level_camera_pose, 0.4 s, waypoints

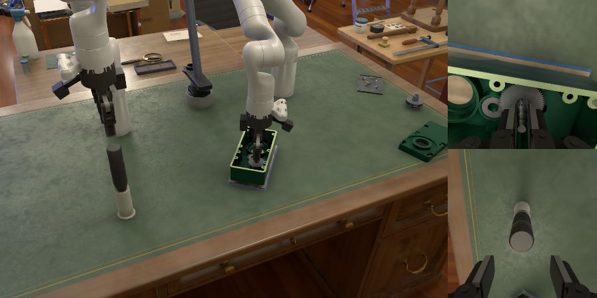R -267 527 805, 0 100 0, -40 0 91, 54. L 99 754 989, 0 100 0, -8 0 -100, 10. Camera 829, 0 60 80, 100 0 0
R433632451500600500460500591054 L525689497500600500492500400010

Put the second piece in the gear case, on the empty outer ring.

L525688497500600500510500400000
